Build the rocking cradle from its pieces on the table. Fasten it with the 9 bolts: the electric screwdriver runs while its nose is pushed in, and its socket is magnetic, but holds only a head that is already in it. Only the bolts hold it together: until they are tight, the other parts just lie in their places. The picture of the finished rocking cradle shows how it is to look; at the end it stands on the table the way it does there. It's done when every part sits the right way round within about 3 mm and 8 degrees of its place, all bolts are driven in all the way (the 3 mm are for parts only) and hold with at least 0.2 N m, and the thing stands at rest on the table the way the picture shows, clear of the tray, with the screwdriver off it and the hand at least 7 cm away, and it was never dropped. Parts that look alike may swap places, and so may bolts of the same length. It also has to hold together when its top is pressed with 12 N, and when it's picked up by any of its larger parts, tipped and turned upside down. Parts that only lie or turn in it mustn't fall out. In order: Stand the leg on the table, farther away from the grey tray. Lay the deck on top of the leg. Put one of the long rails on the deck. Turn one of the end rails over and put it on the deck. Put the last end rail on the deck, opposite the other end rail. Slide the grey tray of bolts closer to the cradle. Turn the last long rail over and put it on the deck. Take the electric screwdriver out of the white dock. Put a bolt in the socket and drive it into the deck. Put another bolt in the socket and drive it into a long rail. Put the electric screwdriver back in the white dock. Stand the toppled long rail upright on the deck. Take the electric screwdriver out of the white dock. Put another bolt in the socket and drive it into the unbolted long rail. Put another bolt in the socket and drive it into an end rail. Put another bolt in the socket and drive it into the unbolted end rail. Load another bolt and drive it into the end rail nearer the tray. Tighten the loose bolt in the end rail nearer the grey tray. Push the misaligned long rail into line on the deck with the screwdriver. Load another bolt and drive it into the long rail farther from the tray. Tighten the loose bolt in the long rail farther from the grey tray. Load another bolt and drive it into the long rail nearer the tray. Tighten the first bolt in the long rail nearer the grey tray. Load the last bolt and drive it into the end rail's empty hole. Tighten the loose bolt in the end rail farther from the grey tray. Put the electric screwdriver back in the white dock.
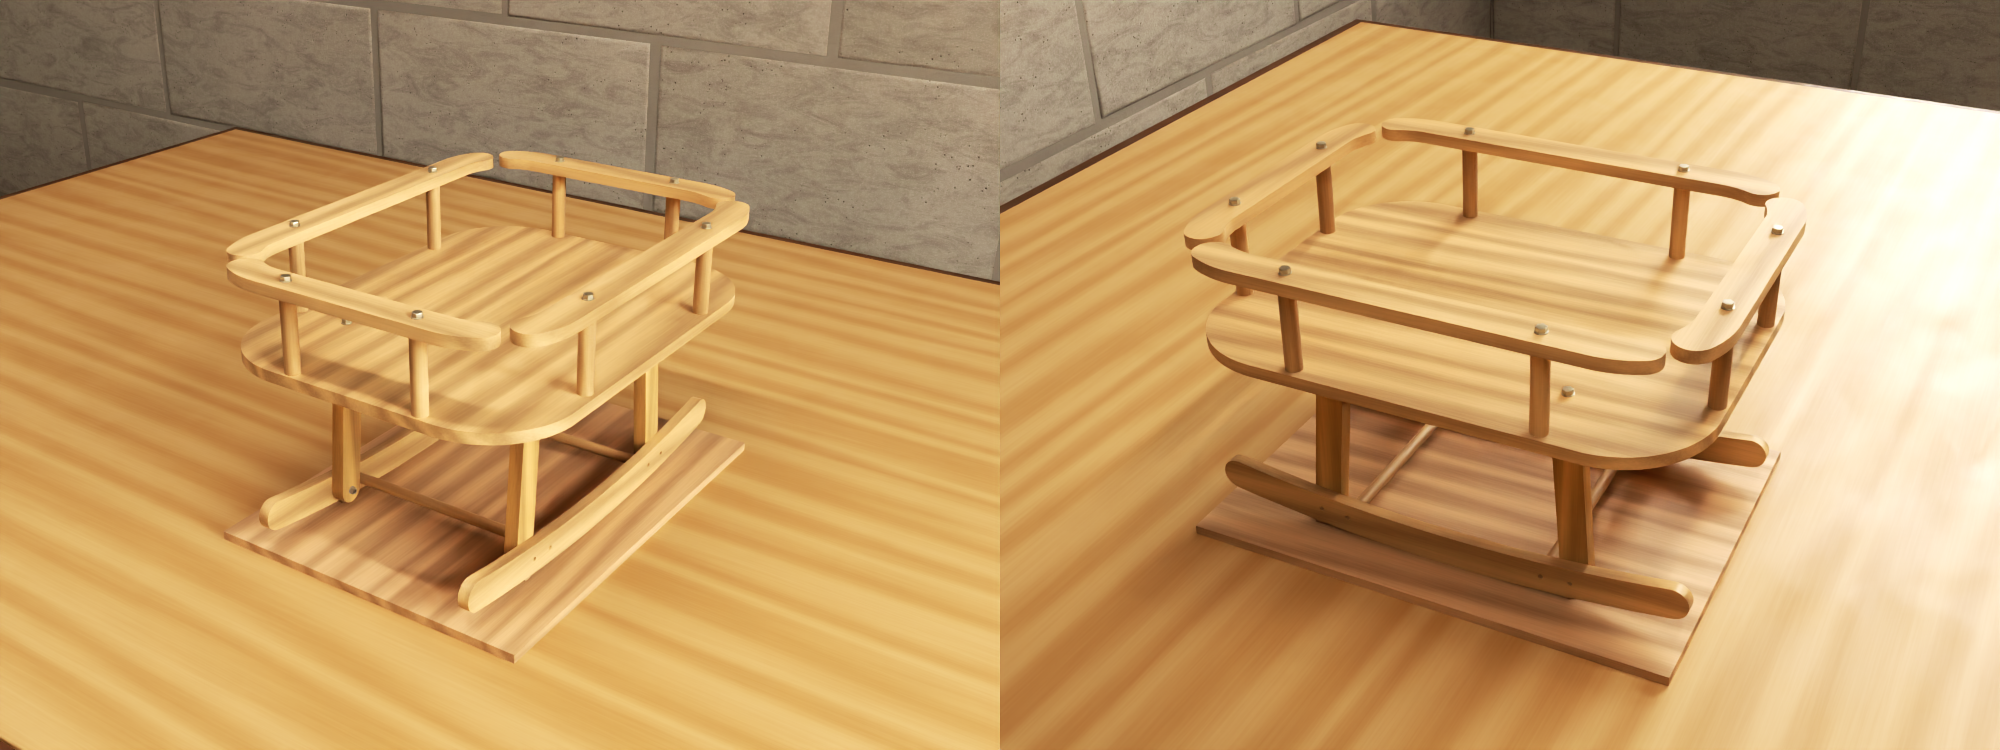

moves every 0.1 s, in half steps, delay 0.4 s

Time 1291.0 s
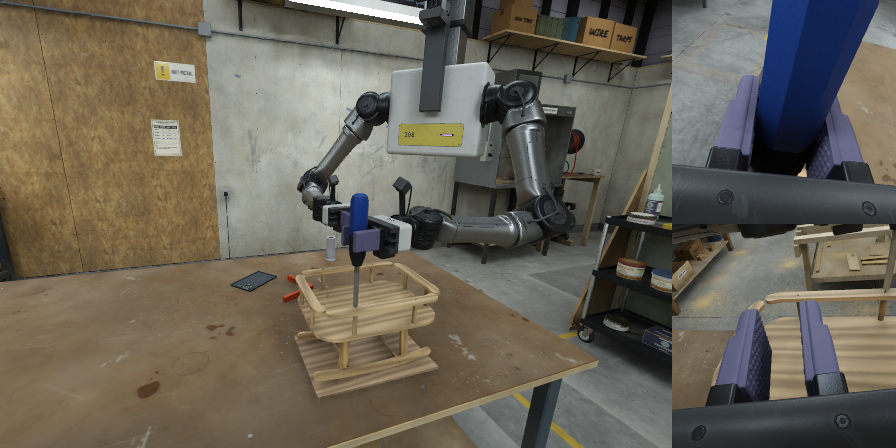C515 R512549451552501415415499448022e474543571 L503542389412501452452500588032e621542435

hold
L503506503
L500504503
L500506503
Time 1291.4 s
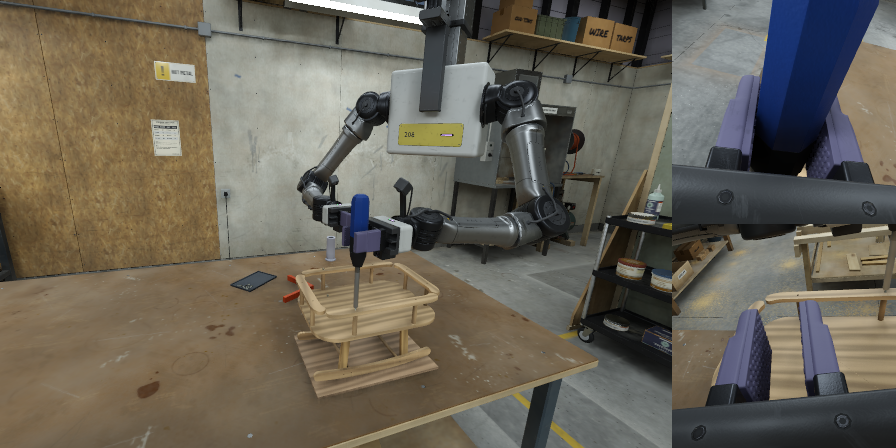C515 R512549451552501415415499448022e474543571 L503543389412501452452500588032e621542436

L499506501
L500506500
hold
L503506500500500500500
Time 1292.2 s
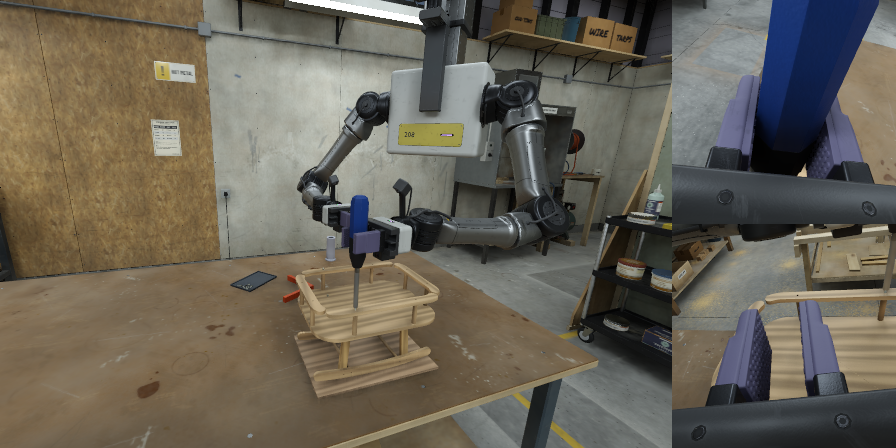C515 R512549451552501415415499448022e474543571 L503543389412501452452500588032e621542436

hold
L500506503
L500506500
L500508500
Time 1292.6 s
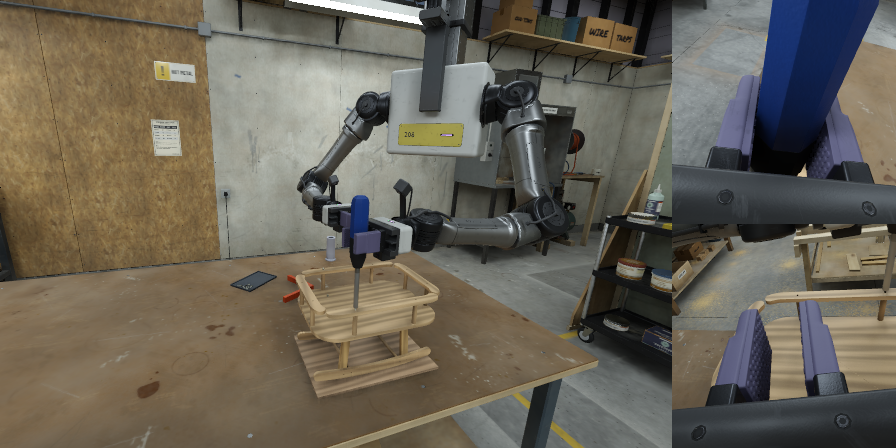C515 R512549451552501415415499448022e474543571 L503543389412500452452500588032e621543436

hold
hold
L503506500
hold
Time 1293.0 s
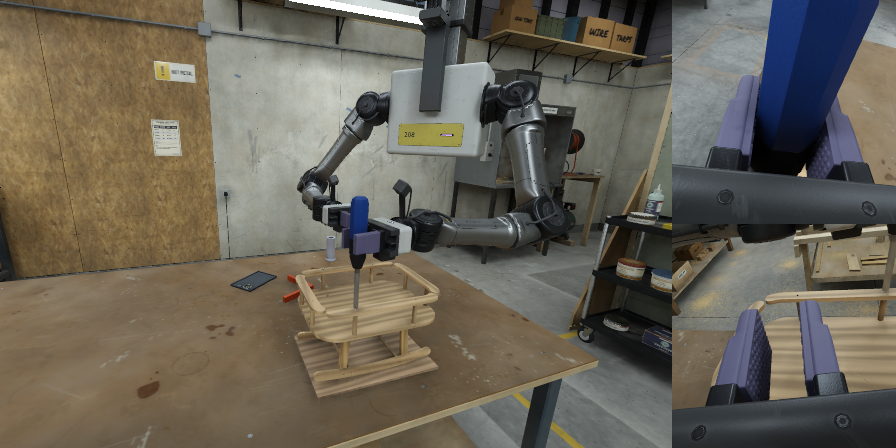C515 R512549451552501415415499448022e474543571 L503544389413501452452500587032e621543436

hold
hold
L501504501
hold
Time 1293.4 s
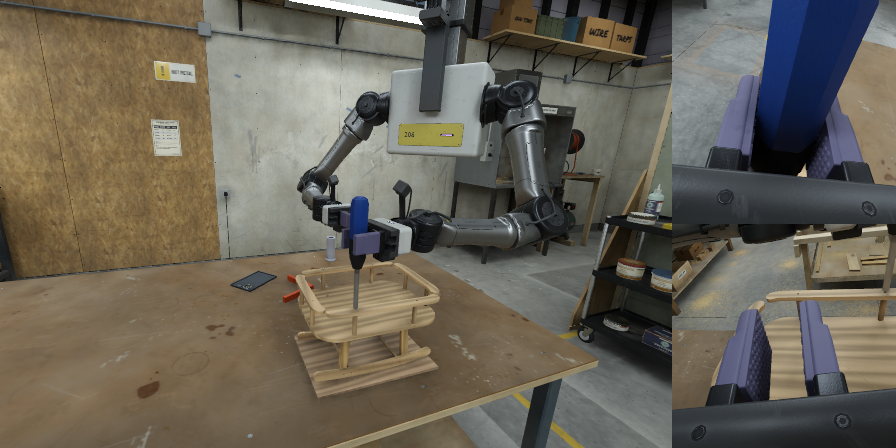C515 R512549451552501415415499448022e474543571 L503544389412501452452500588032e621543436

Le508482476
hold
L501502499
L500500500
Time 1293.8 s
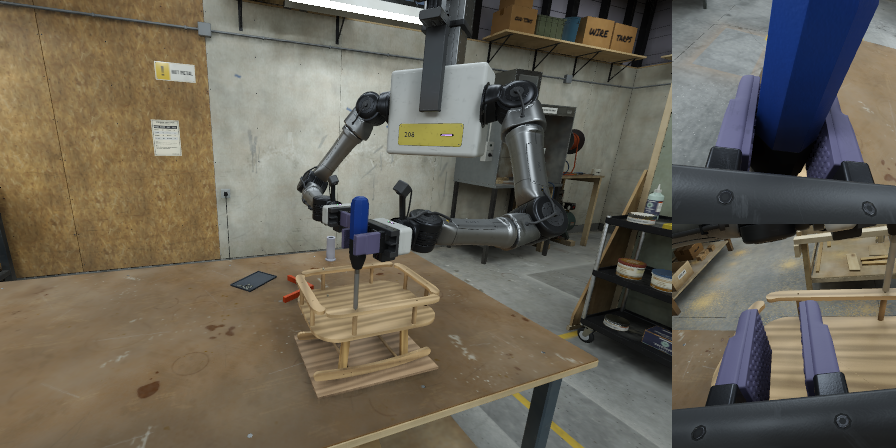C515 R512549451552501415415499448022e474543571 L503544389412500452452500588032e621543437

hold
hold
hold
hold
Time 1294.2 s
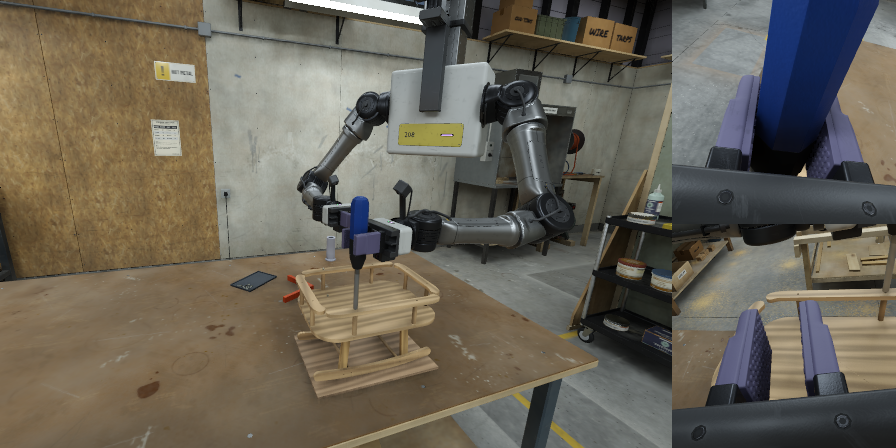C515 R512549451552501415415499448022e474543571 L503544389413501452452500587032e622541434

hold
hold
hold
hold
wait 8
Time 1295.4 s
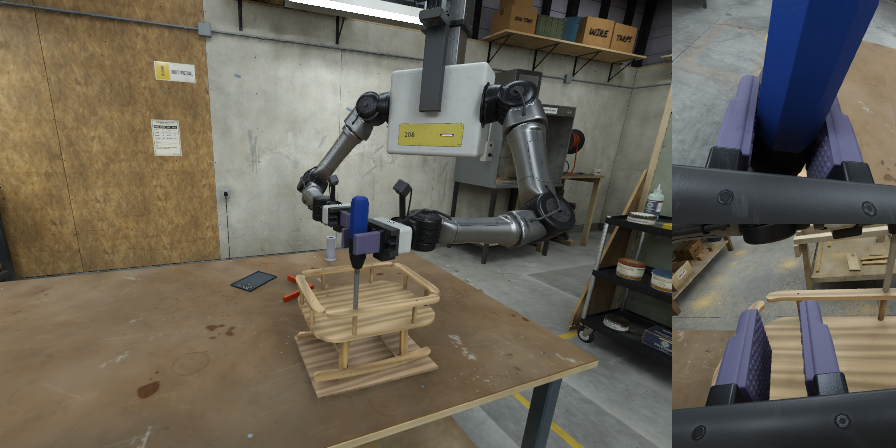C515 R512549451552501415415499448022e474543571 L503543389412501452452500588032e622540433

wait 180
L500498500
R498502504501496510500 L500468500500496500500
R497508511502490523500 L503434500500490500500
R488518519503482538500 L500436500500492500500
R481530526506478551500e421424488 L499472499
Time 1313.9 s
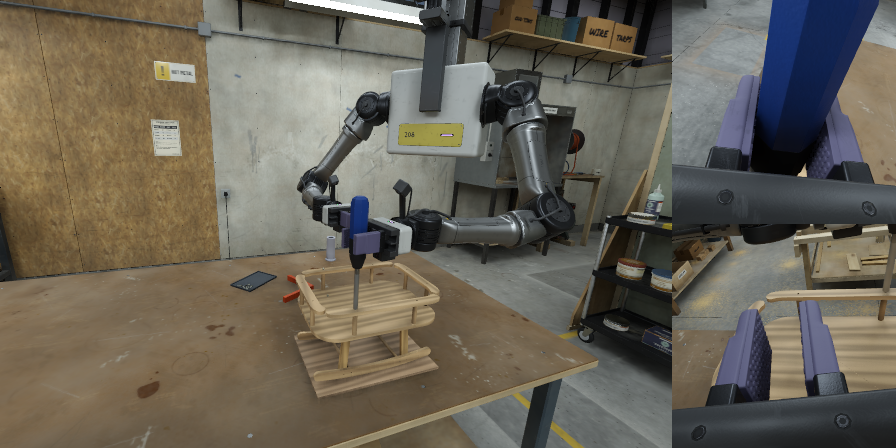C515 R512549451552501415415499448022e474543571 L503543389412501452452500588032e622540433

R471542540513476559500
R460550551517476560500
R448556553520478557500
R441560554523480555500
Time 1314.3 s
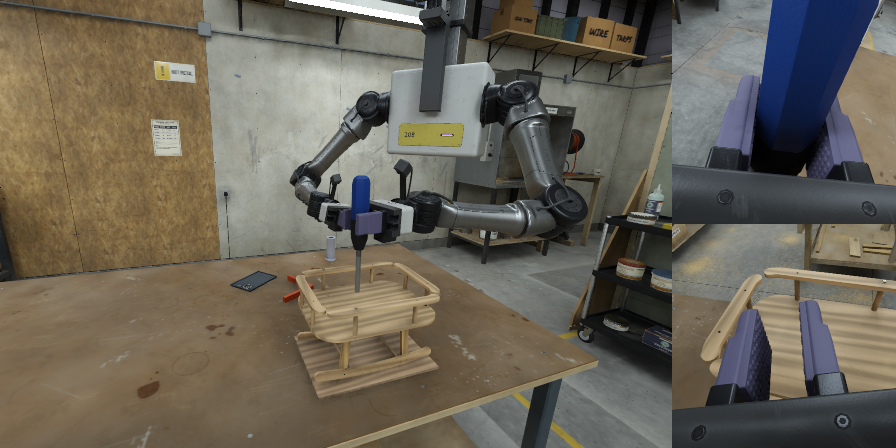C515 R512551454557510419420487442022e467537570 L503534389415501447447500585032e623535427

R434564552525482553500
R429566549523486549500
R427562545522488545500
R426558544521490543500
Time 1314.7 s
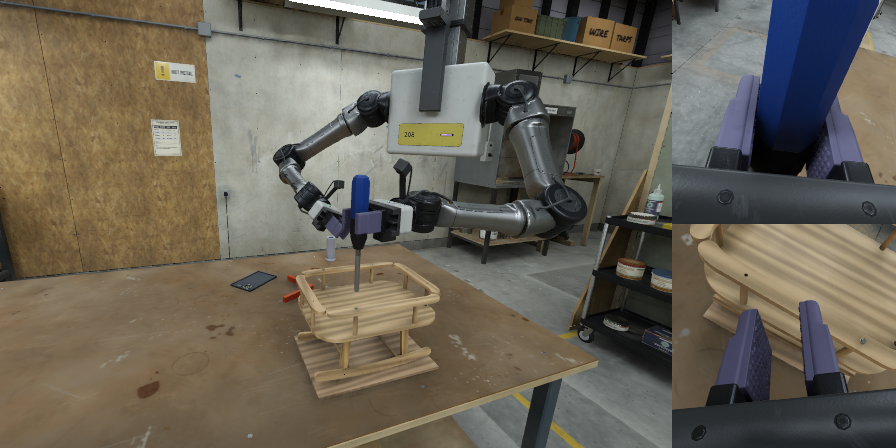C515 R502563465557549434445463425022e451518569 L503534389415501447447500585032e623535427

R423556544519492542500
R420558546520494539500
R423554546520494539500
R423552544517494539500
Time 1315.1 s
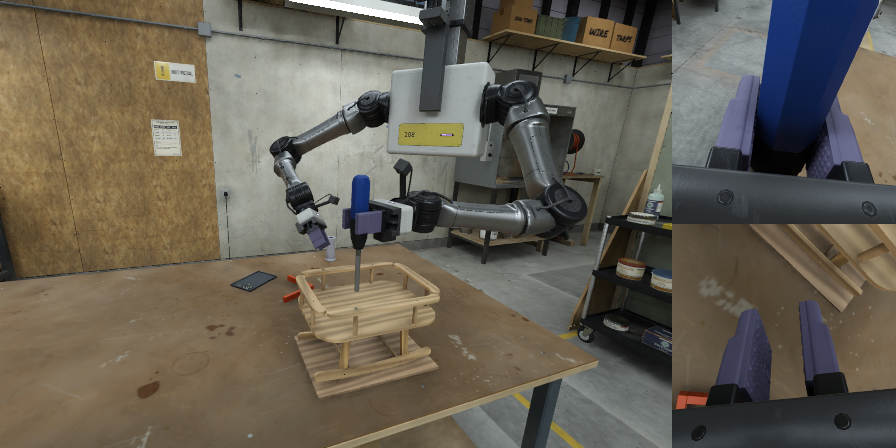C515 R487577475540577450468461414022e447511571 L503534389415501448448500585032e623535427

R422550542515494537500
R419548542515494537500
R418546540515494537500
R420548541515494537500e503508497
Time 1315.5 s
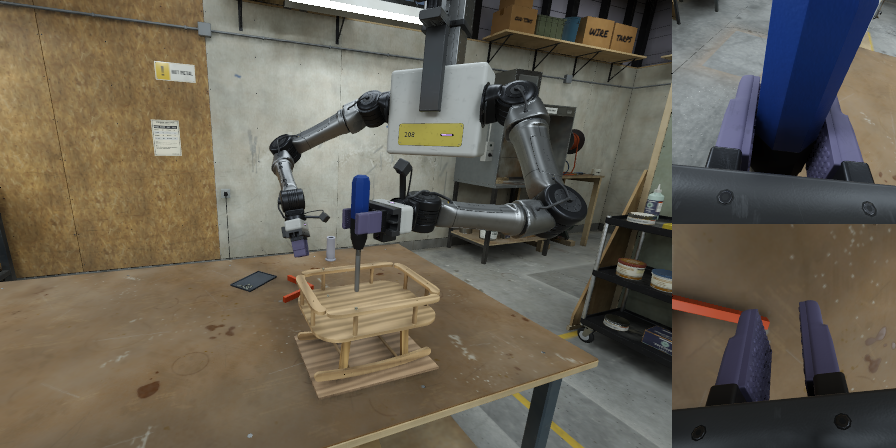C515 R470588485517591463483466407022e446509573 L503534389415501448448500585032e623535427

R422550539513494537500
R419550539513492537500
R419548539514490539500
R419546539514490539500e509520489
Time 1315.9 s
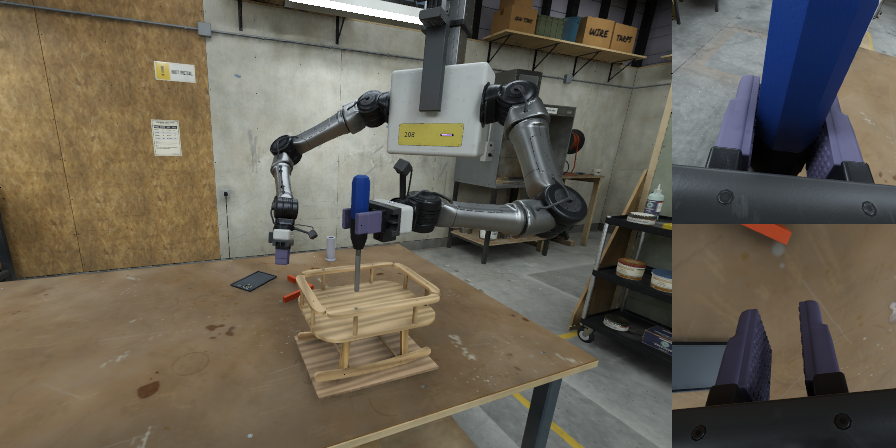C515 R452599495493596474496474403022e447510574 L503534389415501448448500585032e623535427

R421544538514490539500
R421540535514488536500
R435532530511490530500
R454520521509492522500
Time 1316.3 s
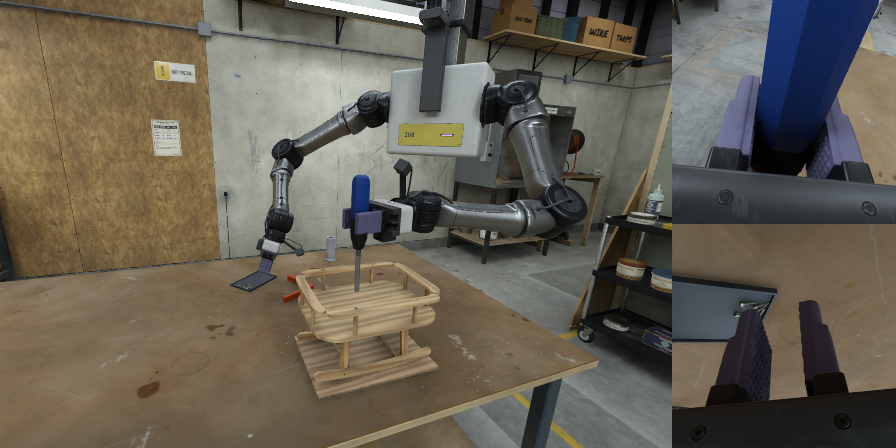C515 R435610503467593483509485402022e448513573 L503534389415501448448500585032e623535427

R477510510507496513500
hold
hold
R500500500
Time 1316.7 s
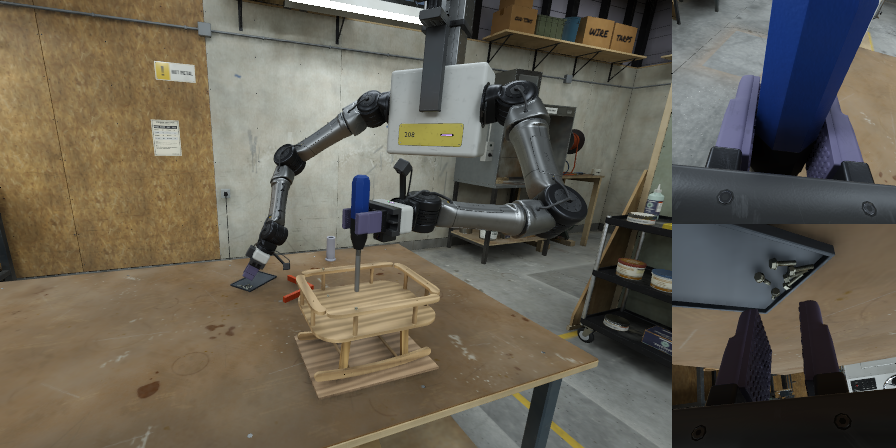C515 R420618511447584488518497402022e451518571 L503534389415501448448500585032e623535427

hold
hold
hold
hold
hold
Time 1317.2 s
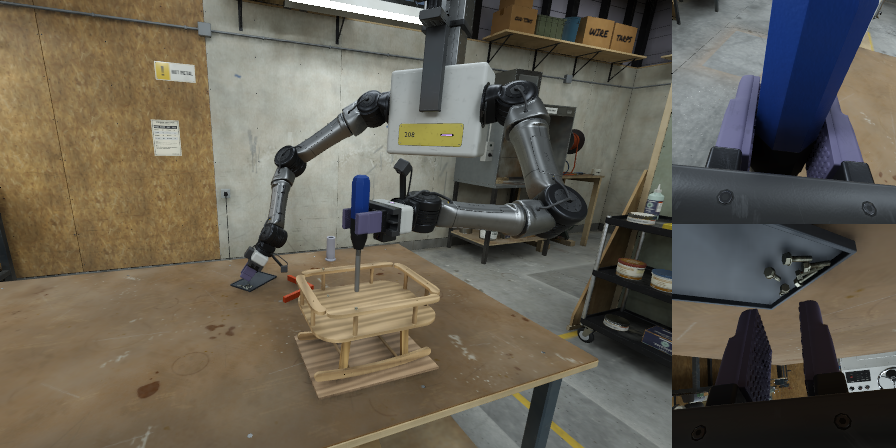C515 R418618511444582489519500402022e452519570 L503534389415501448448500585032e623535427

hold
R499500499
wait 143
R499502501500500500497
R497510503499500501508
R497516506
R497520506
R497516506500500500497
hold
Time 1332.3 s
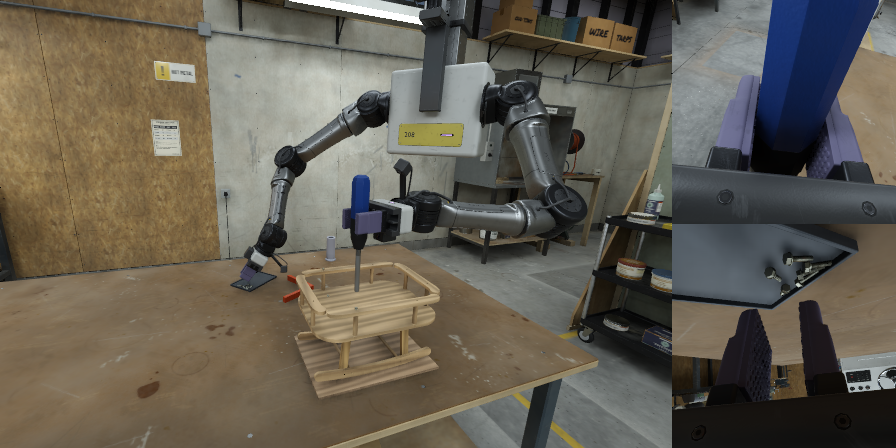C515 R418619512443582489519500402022e452520570 L503534389415501448448500585032e623535427

hold
R500500500500500500496
hold
R499500499500500500497
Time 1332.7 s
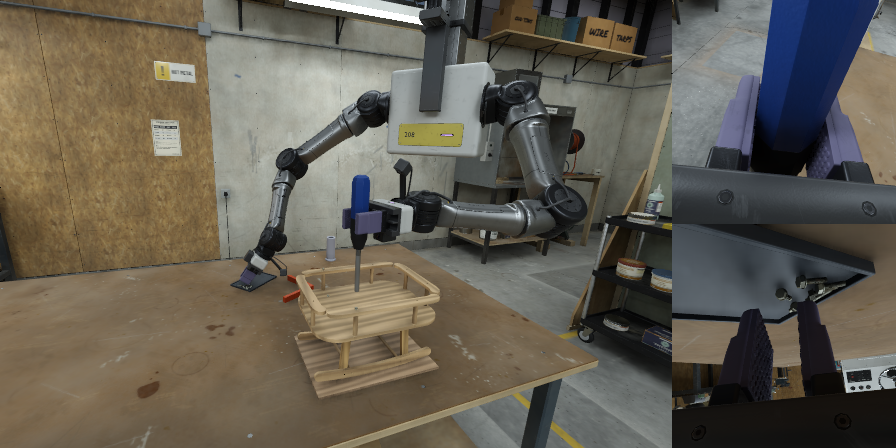C515 R417622513443581489519500402020e453522569 L503534389415501448448500585032e623535427

hold
R499498499500500500497
hold
R500500500
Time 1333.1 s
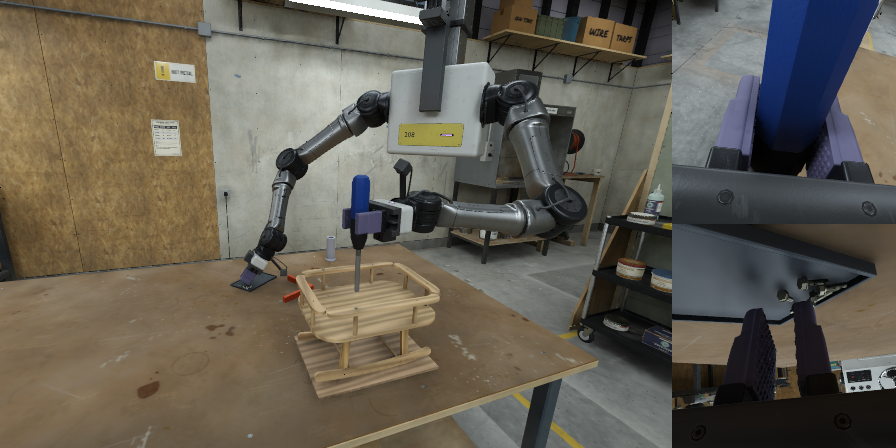C515 R417622513443581489519500402016e453522569 L503534389415501448448500585032e623535427

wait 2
R500504500
R500508500
R501510499
R500510497e500502489
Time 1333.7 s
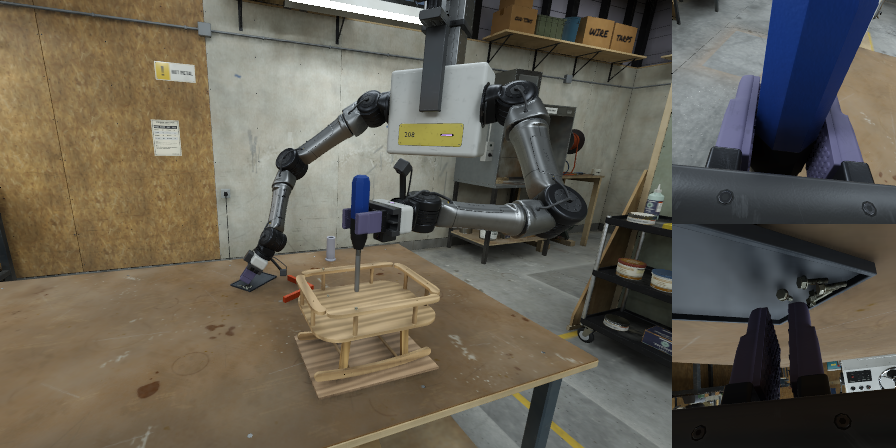C515 R417622513443582489519500402010e453522569 L503534389415501448448500585032e623535427

hold
R499500499
R500500500500500500497
L500498500
